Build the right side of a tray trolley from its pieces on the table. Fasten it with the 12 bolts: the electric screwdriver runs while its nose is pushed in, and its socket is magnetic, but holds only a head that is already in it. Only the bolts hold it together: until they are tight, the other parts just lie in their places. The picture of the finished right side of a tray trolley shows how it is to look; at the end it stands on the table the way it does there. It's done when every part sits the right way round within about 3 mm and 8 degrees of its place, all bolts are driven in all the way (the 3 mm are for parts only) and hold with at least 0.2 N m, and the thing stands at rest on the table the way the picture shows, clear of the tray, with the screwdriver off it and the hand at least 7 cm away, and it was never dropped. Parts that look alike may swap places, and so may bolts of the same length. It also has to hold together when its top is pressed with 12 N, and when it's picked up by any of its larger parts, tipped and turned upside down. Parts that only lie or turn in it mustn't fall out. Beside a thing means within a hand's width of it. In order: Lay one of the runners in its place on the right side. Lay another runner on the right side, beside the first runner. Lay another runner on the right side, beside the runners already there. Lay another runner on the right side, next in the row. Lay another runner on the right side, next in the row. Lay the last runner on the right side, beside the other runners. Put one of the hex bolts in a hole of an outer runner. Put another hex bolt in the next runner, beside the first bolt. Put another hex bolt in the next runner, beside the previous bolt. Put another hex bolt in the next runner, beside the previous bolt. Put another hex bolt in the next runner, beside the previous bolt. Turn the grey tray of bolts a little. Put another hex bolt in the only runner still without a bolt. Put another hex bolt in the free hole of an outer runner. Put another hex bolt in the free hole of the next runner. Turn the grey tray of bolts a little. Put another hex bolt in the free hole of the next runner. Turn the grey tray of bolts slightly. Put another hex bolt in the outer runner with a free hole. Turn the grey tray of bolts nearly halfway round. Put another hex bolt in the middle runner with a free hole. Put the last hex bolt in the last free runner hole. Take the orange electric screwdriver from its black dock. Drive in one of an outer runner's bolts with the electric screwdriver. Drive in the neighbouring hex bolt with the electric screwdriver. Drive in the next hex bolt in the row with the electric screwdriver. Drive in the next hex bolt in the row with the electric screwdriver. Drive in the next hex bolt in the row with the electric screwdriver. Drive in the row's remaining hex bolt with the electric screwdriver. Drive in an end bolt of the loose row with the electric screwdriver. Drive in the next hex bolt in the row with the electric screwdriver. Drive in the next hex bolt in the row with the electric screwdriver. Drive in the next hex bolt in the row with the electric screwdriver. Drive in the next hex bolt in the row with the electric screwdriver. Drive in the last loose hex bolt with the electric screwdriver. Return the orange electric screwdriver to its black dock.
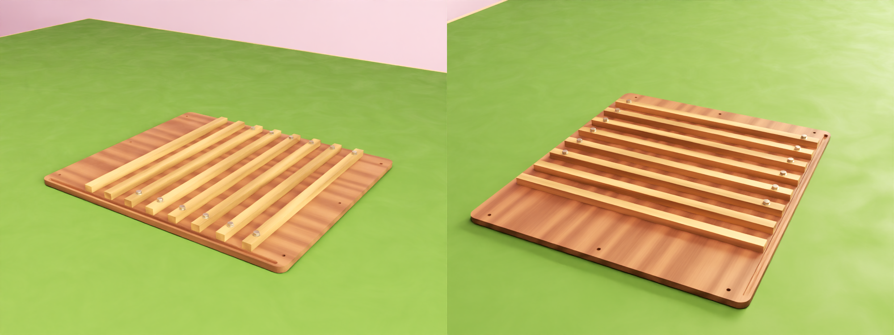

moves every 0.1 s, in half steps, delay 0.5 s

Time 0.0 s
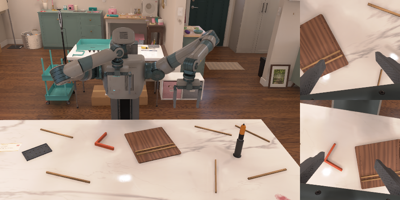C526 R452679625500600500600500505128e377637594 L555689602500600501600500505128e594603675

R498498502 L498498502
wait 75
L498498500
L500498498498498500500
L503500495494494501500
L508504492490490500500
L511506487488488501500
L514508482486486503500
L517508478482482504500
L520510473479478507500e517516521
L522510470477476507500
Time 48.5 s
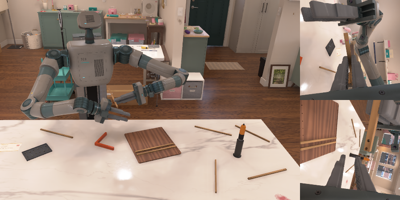C526 R472690570586542529540409513024e337683579 L450678592408523469478403492009e554673687

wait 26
R492494500
R483488498
R467480491
R452474486
R436468480
R427464478
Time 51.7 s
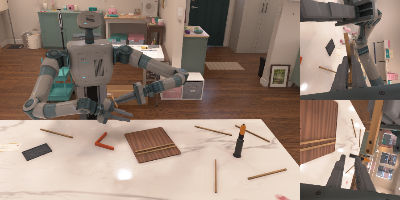C526 R475691570586542529540409513024e339683579 L450678592408523469478403492009e554673687

R429466477 L502504502504498499500
R439468483e457480500 L511512502511496495500
R455476490 L527526500521494491500
R470484493 L541540501531490485500
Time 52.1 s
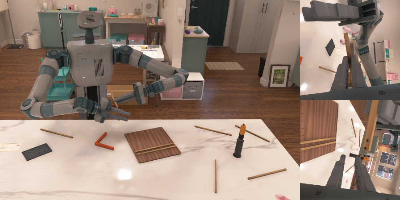C526 R470688569586542529540409513024e335682578 L450678592408523469478403492009e554673687

R483492498 L557556499545486480500
L570568501554480475500
L580576500559476472500
L584580501561472470500
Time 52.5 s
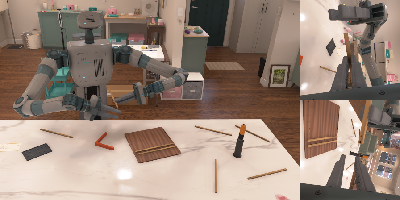C526 R458682565586542529540409513024e326679578 L450679592408525469478403489009e554672687

L585582503560468468500
L587582505558464466500
L588580507554460465500
L588578507551456464500
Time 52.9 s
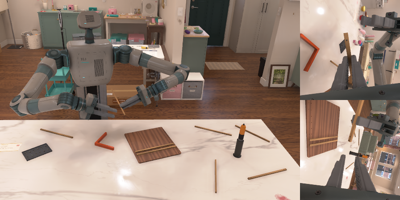C526 R454680564586542529540409513024e322678578 L460688592414542470470412464009e556665688

L588576507547454465500
L589576504545452463500e490474465
L591572502541450462500
L589570504538448461500
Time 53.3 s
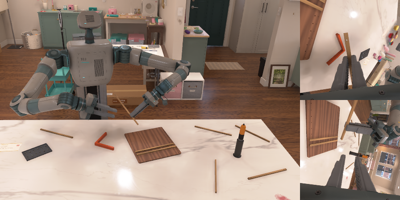C526 R454680564586542529540409513024e322678578 L476703592429566476467439428009e557657687

L589570504534446459500
L589572502530446458500
L582568502524450462500
L572564502519456465500
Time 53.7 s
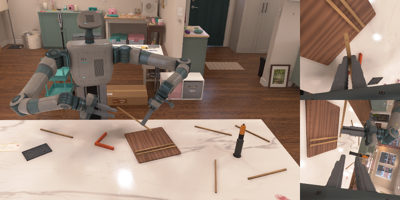C526 R454680564586542529540409513024e322677578 L492718593452586483481470406009e556652684

L554556502514466472500e483506461
L538550504510474479500
L521538501505484487500
R498496500 L509526502
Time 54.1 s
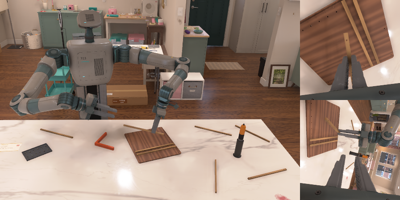C526 R454680564586542529540409513024e322677579 L509731594478597492510494401009e554650678

L502518500
L500512500
hold
hold
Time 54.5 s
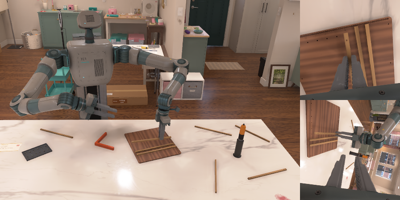C526 R454681564586542529540409513024e322678578 L520743594497600499532500405009e552651671

hold
hold
hold
hold
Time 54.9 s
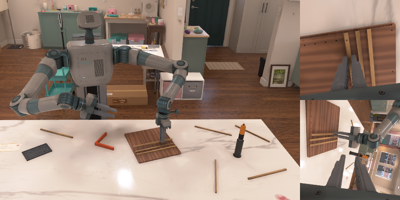C526 R454680563586542529540409513024e322678578 L522747594500600500536500407009e551653670

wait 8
L498500500
L498504502
L498508502
L498510502
L498512502
L498512500
L498510500
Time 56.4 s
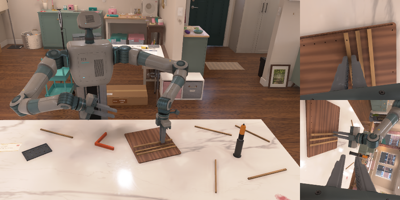C526 R454680563586542529540409513024e323678578 L522747594500600500535500406009e551653670

hold
L498502502
hold
hold
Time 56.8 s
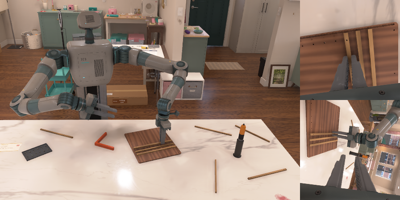C526 R454680563586542529540409513024e323678578 L522749594500600500535500406009e551654670

hold
hold
hold
hold
hold
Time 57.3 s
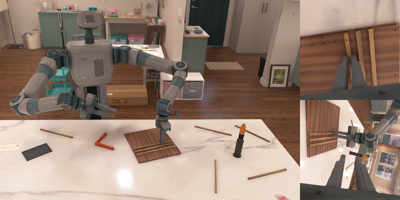C526 R454680563586542529540409513024e323678578 L522751594500600500535500406009e550655669

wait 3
L498502502500500502514
L498502502500500502509
hold
L498496502
L498492502
L498482502
L498472500
L498462500
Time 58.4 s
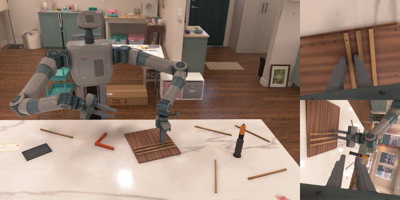C526 R454680563586542529540409513024e323678578 L522751594500600501535501406017e550655669

L498454500
L498456502
L498466502
L498480502
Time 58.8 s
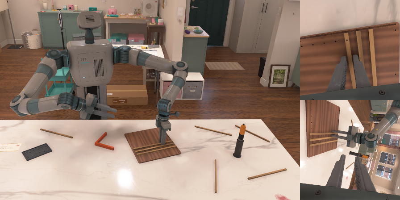C526 R454680563586542529540409513024e323678578 L522750594499600501535501406018e551654670

L498490500
hold
hold
hold
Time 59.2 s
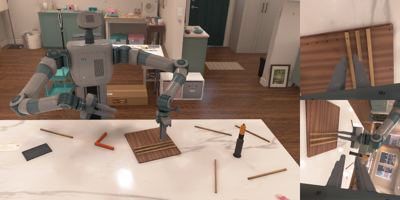C526 R454680563586542529540409513024e323678578 L522742594499600500535501406018e551651671

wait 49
L500498502500504500507
L503496503500510500500
L510494508502520500500
L517492511504532499500
L524492515506544499500e500490500
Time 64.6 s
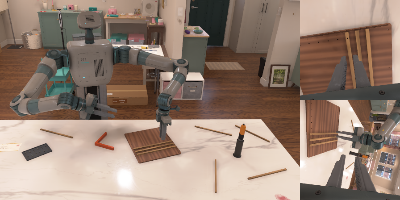C526 R454680563586542529540409513024e323678578 L522741594499600501535501406018e552650671

L530490516506558499500
L537490516508566498500
L539490518510572500500
L539490518510572500500
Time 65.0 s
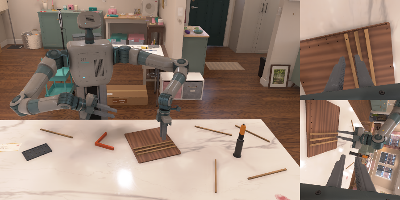C526 R454680563586542529540409513024e323678578 L523740595500600501527501404025e552650671

L537490518511574502500
L537490518511572502500
L537492518511574504500
L537492520512574506500
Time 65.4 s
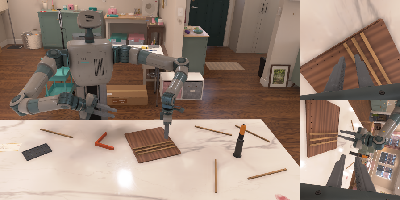C526 R454680563586542529540409513024e322677579 L529739598501600506491506401025e552649673

L538494522513572505500e499494496
L540494522513572505500
L540494522514572507500
L537494520514572509500
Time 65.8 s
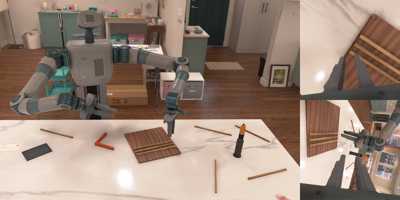C526 R454680563586542529540409513024e322677579 L536738601504599511448512416025e553648673

L536496523515572511500
L537498520515572511500
L539498520515572511500e496498491
L539500518515572513500
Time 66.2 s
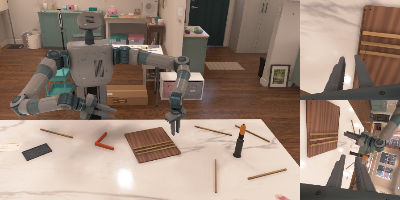C526 R454681563586542529540409513024e323678578 L544737604507598517415514449025e553647674

L539500518515572513500
L539502520518570514500
L539500520518570514500
L537502518518570516500
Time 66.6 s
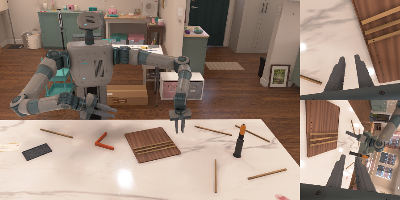C526 R454680563586542529540409513024e323678578 L551737608509597523401510493025e553647675

L537502518518570516500
L537502518519570518500
L537502520519568520500
L537504520519568520500
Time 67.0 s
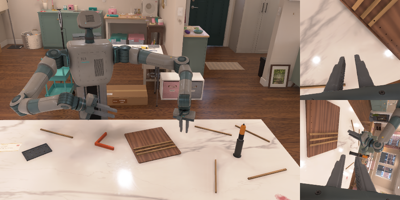C526 R454680563586542529540409513024e322677578 L559738611511595528407500538025e553647674

L536506523519568520500
L536508523519568522500
L538506522520568524500e492504483
L537506520522566524500
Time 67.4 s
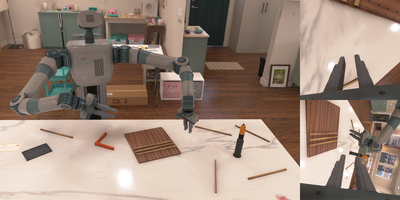C526 R454680563586542529540409513024e322677578 L566738614514593533433484573025e553648673

L537506520522566524500
L535506519519562522500
L530506516517554521500
L525504513514542517500
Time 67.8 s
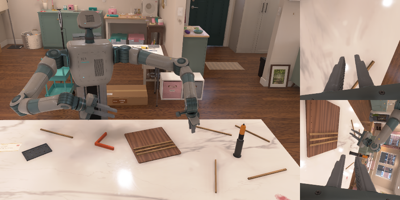C526 R454680563586542529540409513024e322677578 L573740618516591538473467590025e552649672

L518504508511530512500
L512500506508520506500
hold
hold
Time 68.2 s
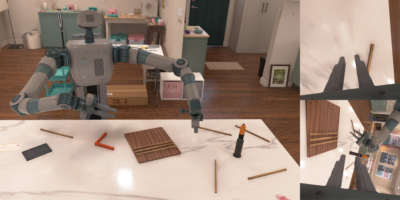C526 R454680563586542529540409513024e322677579 L580742621518588543515454588025e551650670

hold
hold
hold
hold
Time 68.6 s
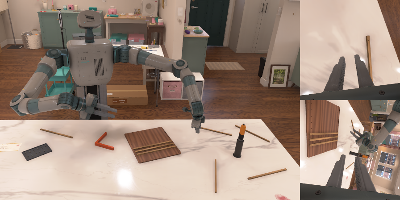C526 R454680563586542529540409513024e322677579 L584743622520587545535451580025e550651669

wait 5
L498498502
L501498506496500501500
L507500515491500504500
L519502529479500509500
L534508550465500516500
L549510569453500521500
L555510578448500524500
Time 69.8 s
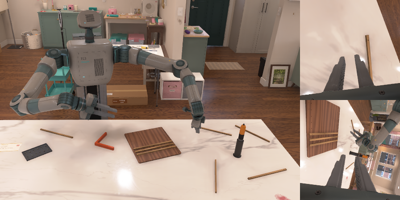C526 R454680563586542529540409513024e322677579 L584743622520587545535451580025e550651669

L552510574448500522500
L540514557459500518500
L525518537472500513500
L510524518
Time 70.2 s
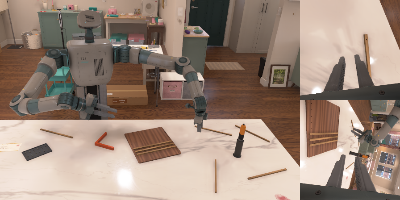C526 R454680563586542529540409513024e322677579 L588744628514594532538465586025e555650680

L504526509
L498520502
L498512500
L496504501
